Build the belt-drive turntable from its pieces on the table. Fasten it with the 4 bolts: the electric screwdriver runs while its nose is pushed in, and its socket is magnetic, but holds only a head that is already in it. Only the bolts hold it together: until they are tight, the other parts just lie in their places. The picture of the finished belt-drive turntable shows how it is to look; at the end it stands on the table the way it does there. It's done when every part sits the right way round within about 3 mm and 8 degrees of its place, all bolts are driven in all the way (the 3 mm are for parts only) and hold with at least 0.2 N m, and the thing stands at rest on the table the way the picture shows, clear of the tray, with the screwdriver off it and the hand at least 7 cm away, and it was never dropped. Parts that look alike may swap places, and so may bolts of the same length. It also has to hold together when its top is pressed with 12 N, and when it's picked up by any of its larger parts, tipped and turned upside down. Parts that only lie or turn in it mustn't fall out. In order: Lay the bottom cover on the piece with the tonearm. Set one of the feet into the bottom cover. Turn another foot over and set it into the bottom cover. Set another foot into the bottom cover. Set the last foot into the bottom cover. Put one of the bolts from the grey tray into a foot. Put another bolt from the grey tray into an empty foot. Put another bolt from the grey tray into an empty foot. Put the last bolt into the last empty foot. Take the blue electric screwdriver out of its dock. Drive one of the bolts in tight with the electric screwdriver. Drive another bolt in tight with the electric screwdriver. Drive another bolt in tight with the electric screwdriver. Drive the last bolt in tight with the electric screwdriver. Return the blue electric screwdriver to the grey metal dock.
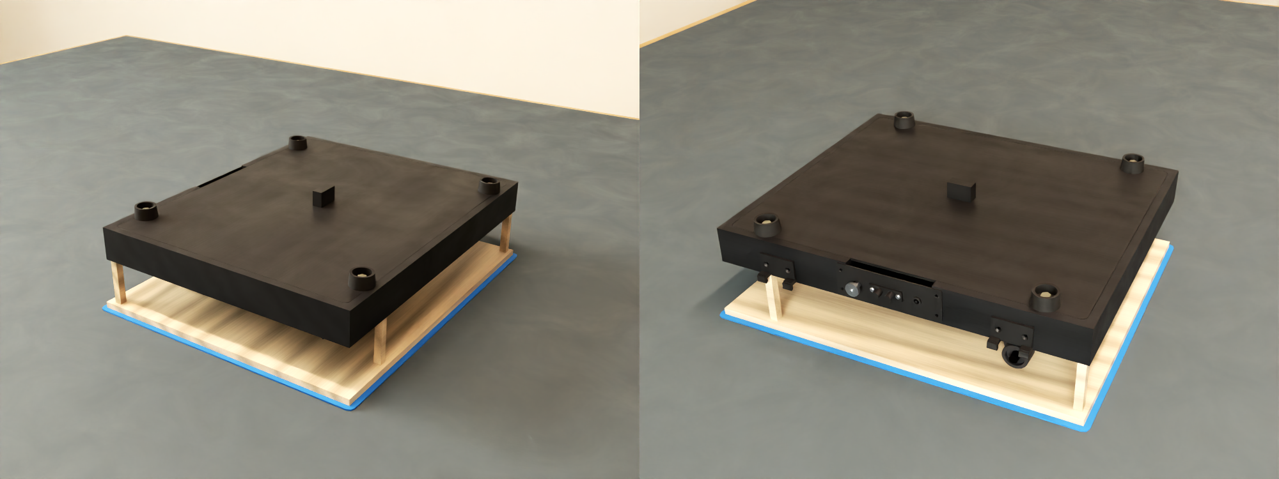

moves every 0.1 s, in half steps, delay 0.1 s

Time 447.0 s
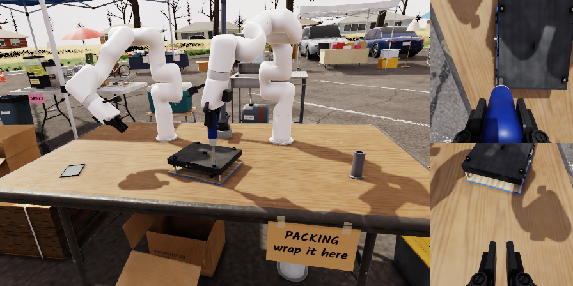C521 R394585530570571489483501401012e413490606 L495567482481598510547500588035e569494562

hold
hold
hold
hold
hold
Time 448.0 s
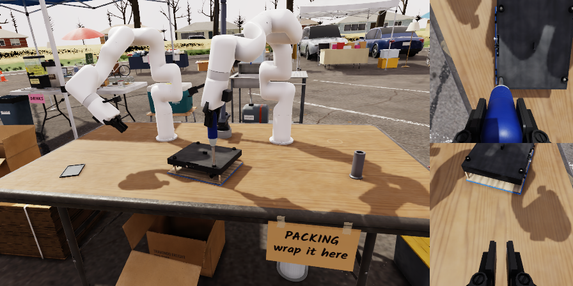C521 R394585530570571489483501401012e413490606 L495567482481598510547500588035e569494562

hold
hold
hold
hold
hold
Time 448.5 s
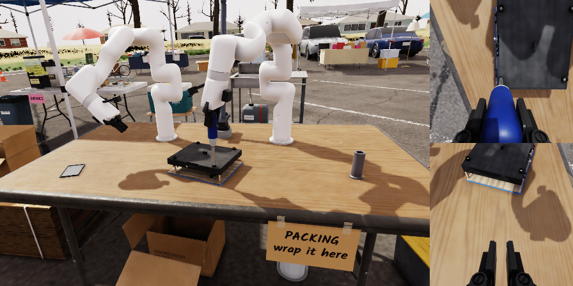C521 R394585530570571489483501401012e413490606 L495567482481598510547500588035e569494562

hold
hold
hold
hold
hold
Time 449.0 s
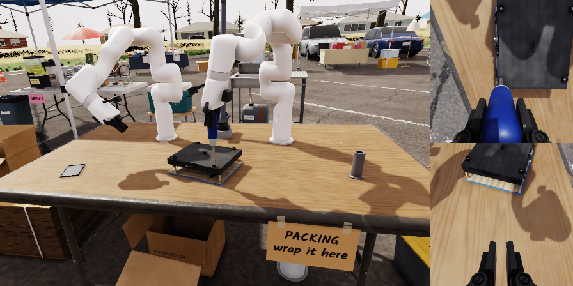C521 R394585530570571489483501401012e413490606 L495567482481598510547500588035e569494562

hold
hold
hold
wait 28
L501510502
L501502502
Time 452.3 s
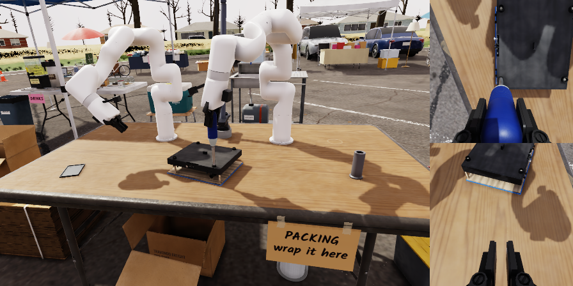C521 R394585530570571489483501401012e413490606 L495567482481598510547500588035e569494562

L500486500
L497468497
L503452495
L513444494
L539464497502496499500
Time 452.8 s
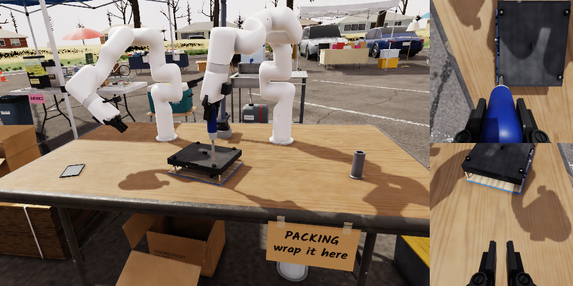C521 R394585530570571489483501401012e413490606 L496559482482598510547500588035e569494563

L562474497
L576476497500494500500
L582482497499490498500
L585486501499490498500
L589488500500488500500
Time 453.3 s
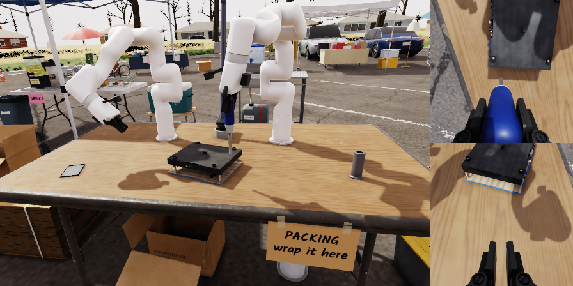C521 R394585530570570489483501401012e413490606 L515554482482598509541499591035e576491571

L589490500500486500500
L589492500499488498500
L589492498500488500500
L589492498500488500500
L592496501501486498500
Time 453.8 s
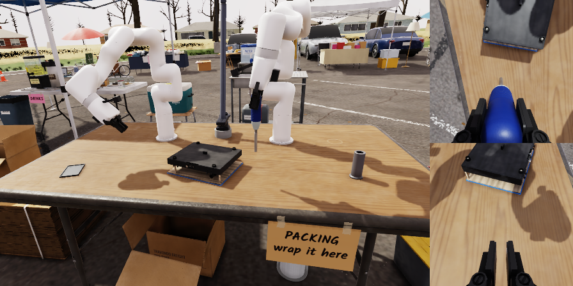C521 R394585530570570489483501401012e413490606 L539552481480598506529500596035e583489579

L592494501499486498500
L587494500500488500500
L587496500500488500500
L588496502500488500500
L590494502500486500500
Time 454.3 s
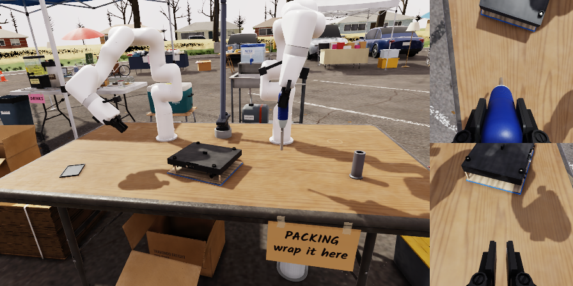C521 R394585530570570489483501401012e413490606 L563552482480598504518500598035e586488585

L589496500500486500500
L589494500500488500500
L592496501502488499500
L590496502500488500500
L587500498500488500500
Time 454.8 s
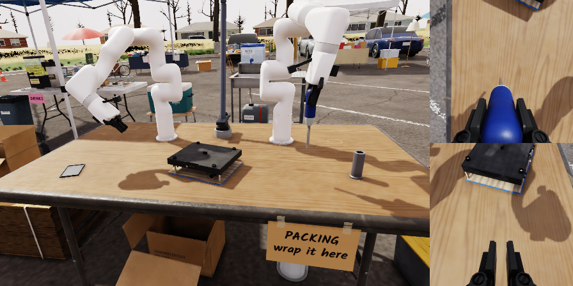C521 R394585530570571489483501401012e413490606 L587551482479598502506499600035e588488587

L589500498500486500500
L589500498500486500500
L589498500500486500500
L585500501500488500500
L585502501500490500500
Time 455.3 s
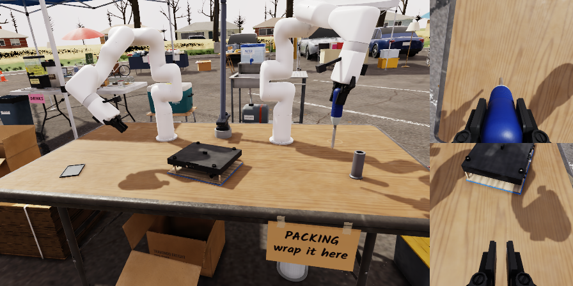C521 R394585530570571489483501401012e413490606 L611552482479598500494499600035e589489583

L587502500500490500500
L585504501500492500500
L573506502
L559508502
L540514501
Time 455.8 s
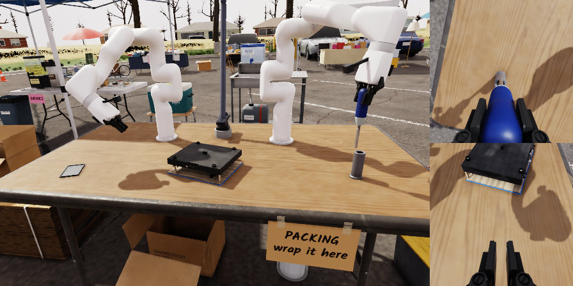C521 R394585530570571489483501401012e413490606 L632554482479598498488499599035e591490575

L517516501
L502512499
hold
hold
hold
L500498500
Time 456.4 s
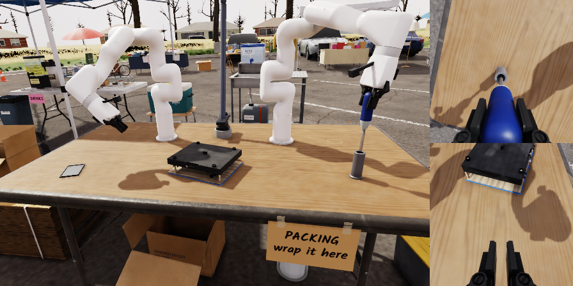C521 R394585530570571489483501401012e413490606 L634556482479598498488499599035e592490574

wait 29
L500500500
L500508500
L498522501
L498542501
L498556501
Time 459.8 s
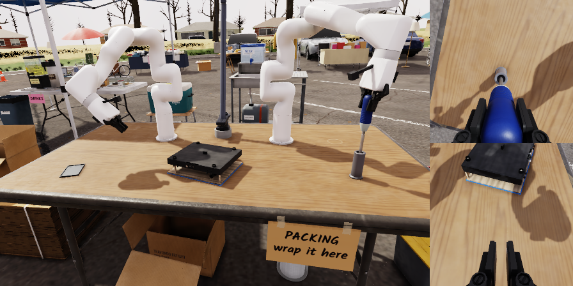C521 R394585530570571489483501401012e413490606 L634562482479598498488499599035e592490574

L498560501
L500558500
L501556502
L501550502500498500500
L502536501
